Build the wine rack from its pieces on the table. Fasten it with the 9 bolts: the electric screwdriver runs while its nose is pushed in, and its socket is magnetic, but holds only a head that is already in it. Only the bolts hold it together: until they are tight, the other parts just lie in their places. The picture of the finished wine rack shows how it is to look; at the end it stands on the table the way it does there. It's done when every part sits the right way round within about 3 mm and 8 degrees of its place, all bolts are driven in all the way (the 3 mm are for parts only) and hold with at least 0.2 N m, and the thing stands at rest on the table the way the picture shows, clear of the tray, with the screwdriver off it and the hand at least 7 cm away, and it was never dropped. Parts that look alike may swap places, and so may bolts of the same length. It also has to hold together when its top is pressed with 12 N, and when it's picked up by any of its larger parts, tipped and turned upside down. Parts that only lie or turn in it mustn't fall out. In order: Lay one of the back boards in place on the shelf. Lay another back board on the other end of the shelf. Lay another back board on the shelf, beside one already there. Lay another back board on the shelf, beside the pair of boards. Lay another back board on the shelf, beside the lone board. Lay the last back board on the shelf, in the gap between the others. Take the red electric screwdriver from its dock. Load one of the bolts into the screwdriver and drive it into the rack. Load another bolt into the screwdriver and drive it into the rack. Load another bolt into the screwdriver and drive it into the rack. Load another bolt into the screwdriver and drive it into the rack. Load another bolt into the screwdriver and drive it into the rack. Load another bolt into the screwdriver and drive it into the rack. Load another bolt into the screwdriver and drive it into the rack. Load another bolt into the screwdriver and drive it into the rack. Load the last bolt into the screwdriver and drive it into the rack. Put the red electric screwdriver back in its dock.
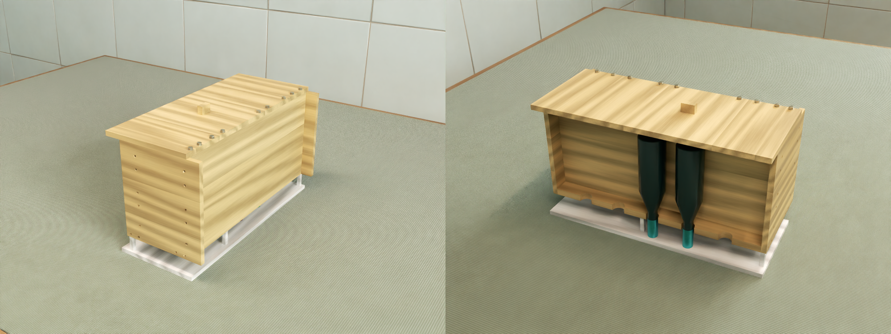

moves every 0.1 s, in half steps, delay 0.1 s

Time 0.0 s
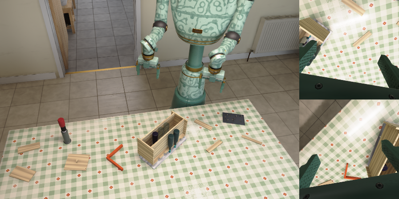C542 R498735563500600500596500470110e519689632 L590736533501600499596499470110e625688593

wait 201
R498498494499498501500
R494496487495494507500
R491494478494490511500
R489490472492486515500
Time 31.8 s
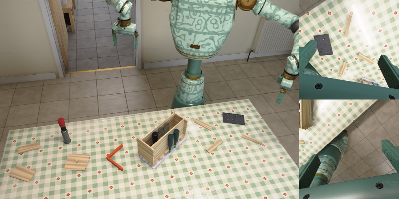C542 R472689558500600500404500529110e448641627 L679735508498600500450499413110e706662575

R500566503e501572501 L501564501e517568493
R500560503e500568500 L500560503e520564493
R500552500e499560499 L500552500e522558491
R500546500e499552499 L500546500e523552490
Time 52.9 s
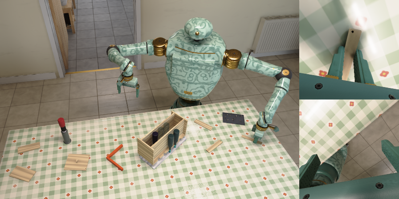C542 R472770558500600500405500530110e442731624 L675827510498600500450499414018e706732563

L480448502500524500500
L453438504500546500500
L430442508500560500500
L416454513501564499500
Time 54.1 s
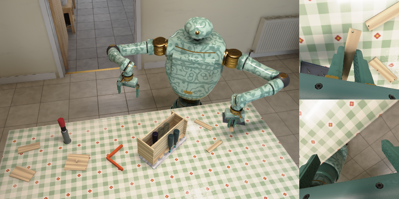C542 R472770558500600500405500530110e442731624 L623798518499600501402499522018e691728542

L406464511501564501500
L406464511501564501500
L409464511500564500500
L410462510500564500500
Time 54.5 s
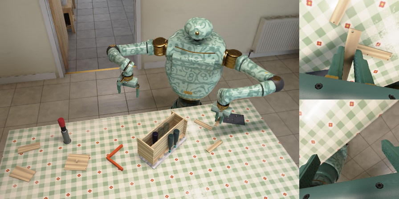C542 R472770558500600500405500530110e442731624 L599789521501600502428499570018e675724529

L410460510501562501500
L409458511500564503500
L407460513500564503500
L403460514500564500500
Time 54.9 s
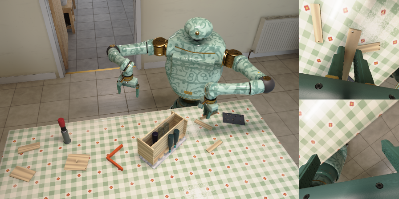C542 R472770558500600500405500530110e442731624 L582781525501600502463499593018e656718522

L403462514500564500500
L406460514501564501500
L406460511500564503500
L404462512500564503500
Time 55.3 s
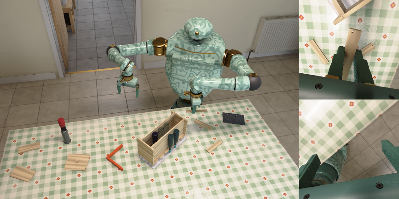C542 R472770558500600500405500530110e442731624 L559772529502600502516498599018e634711520

L400472514500564503500
L400486514500562500500
L431520510500558500500
L468552507500554503500
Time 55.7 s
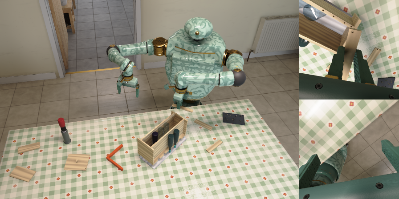C542 R471770558500600500405500530110e442731624 L543771533503600501554497584018e615708523

L494558502500538503500
L503542500499518501500
L503520500500506500500
L503506500
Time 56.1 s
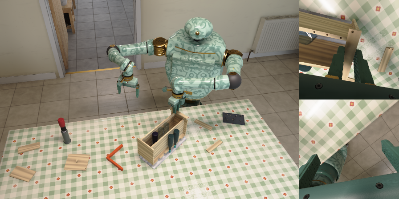C542 R471770558500600500405500530110e442731624 L542780533502600501568498573018e614713523

hold
hold
hold
hold
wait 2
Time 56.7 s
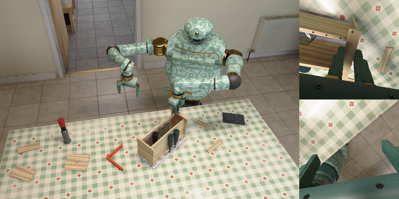C542 R471770558500600500405500530110e442731624 L542781533503600501568498573018e614713523

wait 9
L509502498
L520508490499500501500
L525512486
L522512486
L513512491
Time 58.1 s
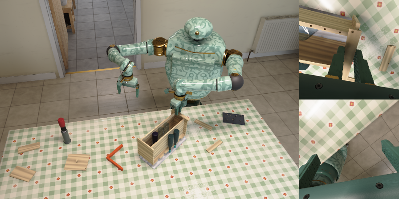C542 R472770558500600500405500530110e442731624 L546782531502600500568499573018e618714521

L506510498
L503510500
L500510500
L500508500
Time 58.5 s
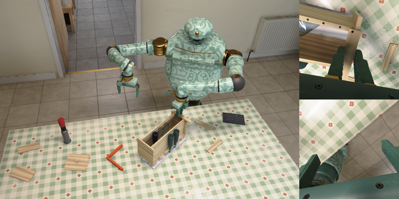C542 R471770558500600500405500530110e442731624 L547785530502600500568498573018e619715521

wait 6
L500506500
L500502500
L499500499
hold
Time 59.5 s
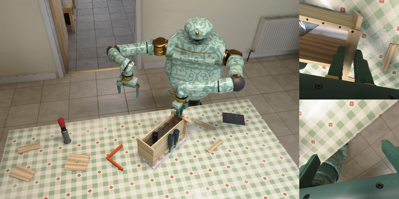C542 R471770558500600500405500530110e442731624 L547785529502600500568498573018e619715521

L499500499
L499502499
L499502499
L499500499
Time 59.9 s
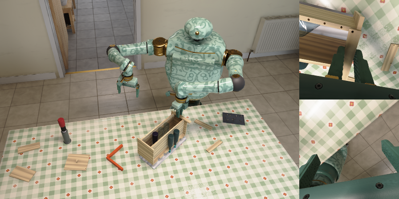C542 R471770558500600500405500530110e442731624 L547785529502600500568498573018e618715521

L499500499
hold
L500502500
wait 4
Le499488501
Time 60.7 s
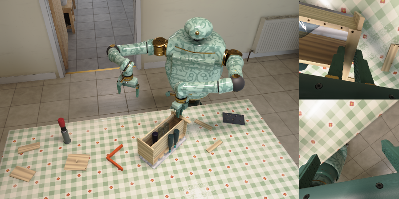C542 R471770558500600500405500530110e442731624 L547785529502600500568498573018e618715521

hold
hold
hold
hold
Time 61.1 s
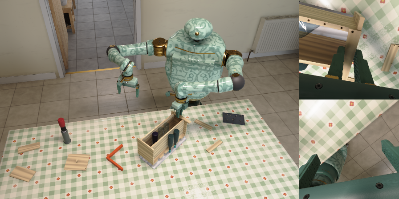C542 R471770558500600500405500530110e442731624 L547785529502600500568498573018e618714521

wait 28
L500500500500500500514
L500500500500500500513
hold
L500500500
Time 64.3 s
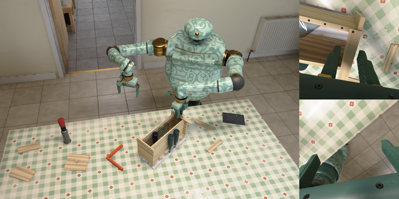C542 R471770558500600500405500530110e442731624 L547785529502600500568498573031e618714521

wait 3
L501488501
L499472501500500500505
L500446503
L507422505500498500504
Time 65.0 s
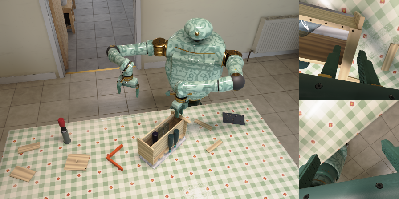C542 R471770558500600500405500530110e442731624 L547779529502600500568498573036e618710522

L526440517500496500500
L555490535500496500505
L569532545500496500500
L572550548500494500505
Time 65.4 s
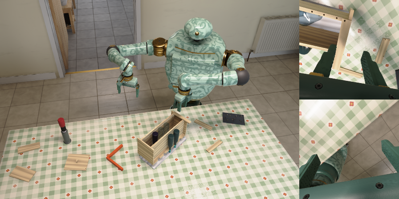C542 R471770558500600500405500530110e442731624 L554774534501600500566499575045e628707521

L566560551
L561564551501496499504
L559564549501496499500
L562562549501496499505
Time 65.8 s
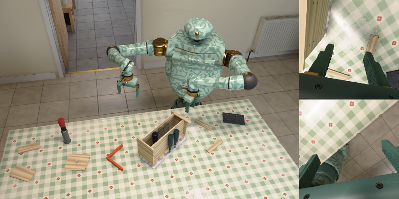C542 R471770558500600500405500530110e442731624 L568787544502600500564499577054e637714519

L564560548501496499500
L561562545500496500504
L553564539500496500500
L543564531
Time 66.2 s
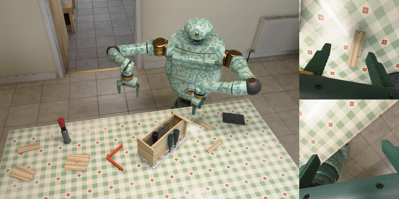C542 R471770558500600500405500530110e442731624 L581801553501600500561499579063e643723519

L529554517501498499500
L514538507500498500500
L504520499
L501508499
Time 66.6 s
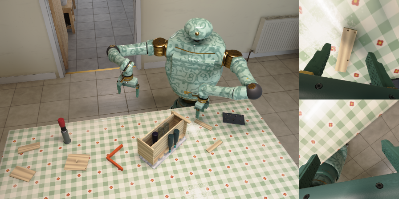C542 R471770558500600500405500530110e442731624 L586811556502600500560499580063e645729519

hold
hold
hold
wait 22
L501502499500500500495
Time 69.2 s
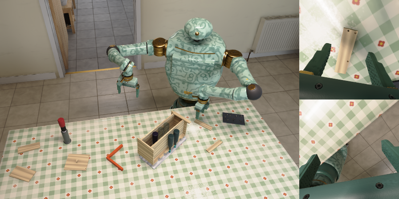C542 R471770558500600500405500530110e442731624 L586811556502600500560499580063e645729519

L512516489
L527532479500500500493
L537546470
L542552469
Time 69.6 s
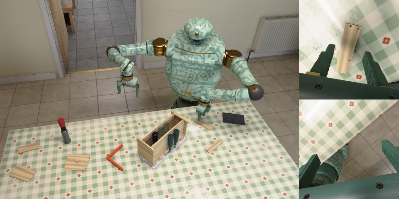C542 R471770558500600500405500530110e442731624 L591818552502600501560498580051e651732520

L533544477
L521534487
L510528494
L506522498500502500503
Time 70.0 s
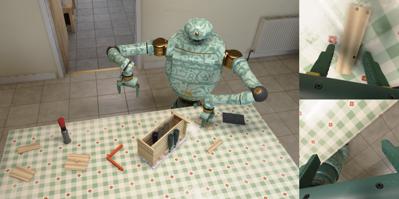C542 R471770558500600500405500530110e442731624 L596826548502600501560498580051e656736522

L503512500
L500504500500500500495
L500500500
hold
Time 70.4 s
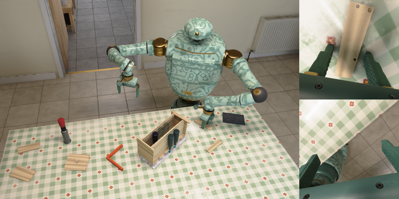C542 R471770558500600500405500530110e442731624 L596828548502600501561498579054e656737522

L501498501500500500505
hold
hold
hold
hold
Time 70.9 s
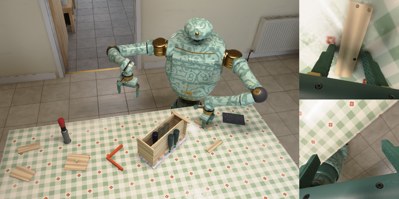C542 R471770558500600500405500530110e442731624 L597828548502600501561498579049e656737522

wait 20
L500500500500500500460
L500500500500500500460
L500498500500500500465
hold
hold
L501500501
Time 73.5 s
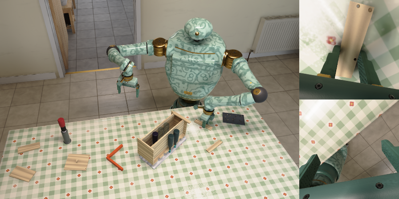C542 R471770558500600500405500530110e442731624 L597828548502600501561498579032e656737522

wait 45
R501494501499500499500 L500494500
R501480501499500496500 L500480500500496503500
R510464499497504487492 L497462500501486507500
R546458486492512467500 L487440498509466519500
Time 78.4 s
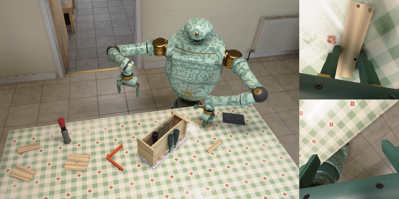C542 R472767558503600499405503530108e442730624 L596825548500600501559499581032e659735523

R584460471486518445492 L475426496518444532500
R609466460487522434500 L466424495523436538500
R617470458489522430492 L458426495527434537500
R617472458492520427500 L454426493533436535500
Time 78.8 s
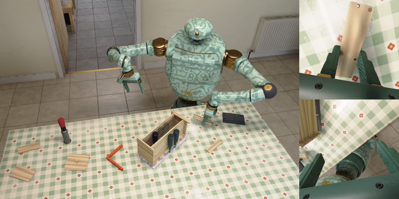C542 R490758551540591487418542540086e443738621 L590809546476597509523496597032e675734530

R616472459493518426492 L450424491539438535500e542502530
R610468459495518425500 L448424490543440534500
R607468458496516426493 L450422488548442533500
R604470461498512425500 L450422488552446532500
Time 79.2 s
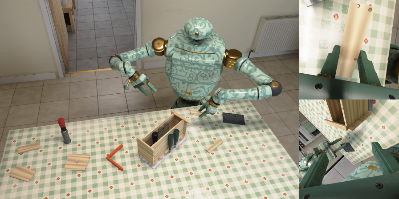C542 R512751542578558476457578546071e448754617 L579792543448583519482468593032e682735535

R604472464500510425493 L448422487556450530500
R595474469502506429500 L450420488561454529500
R582478475501504441500 L454420490562456528500
R559486482501504462500 L454418493566460527500
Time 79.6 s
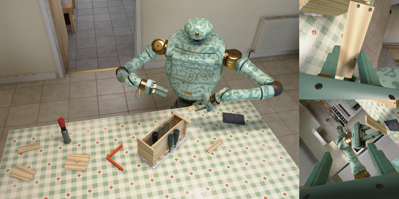C542 R534745533595508470508588547064e461774612 L568773539423557527463425554032e684738537

R536492489501502480500 L454416493569466527500
R517498495 L452416491571470526500
L453418489572476524500
L454416487575482524500
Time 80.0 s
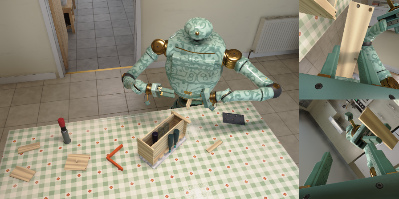C542 R538744531595499470516587547064e465778611 L560758537410532530469405508032e681743536

L458416486575486524500
L467428489565490520500
L476446491550496514500
L486470496528498510500
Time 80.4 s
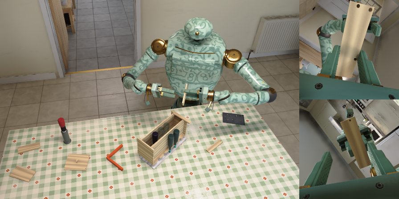C542 R538744531595500470516587547064e465778611 L552743534405504531483411458032e675750534

hold
R501498501
hold
hold
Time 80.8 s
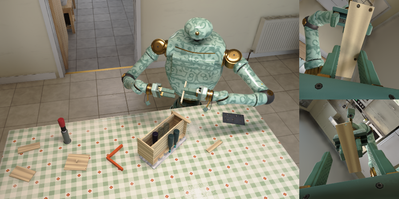C542 R539744532595500470516587547064e465778611 L551741534405498530486414451032e675751534

hold
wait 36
R506500500499500499490
R522498494
R538498488500500500494e521510476
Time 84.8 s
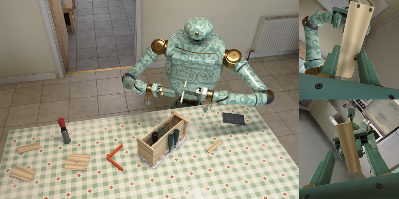C542 R540744531595499470516587547054e467779610 L551741534405498530486414451032e675751534

R543496486
R542498487
R533498489501502499500
R526500493
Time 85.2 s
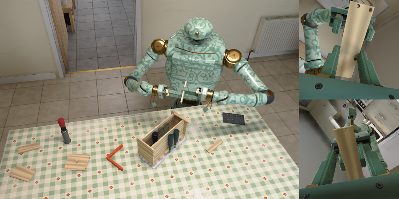C542 R550743528595499469517586548048e471780604 L551741534405498530486414451032e675751534

hold
hold
R500500500
hold
hold
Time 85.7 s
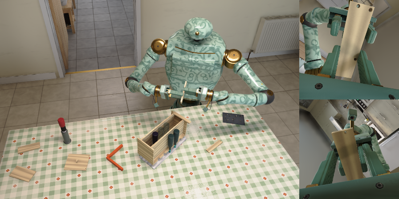C542 R551744527595499469517586548048e472780603 L551741534405498530486414451032e675751534

hold
hold
R500498503
R499496501
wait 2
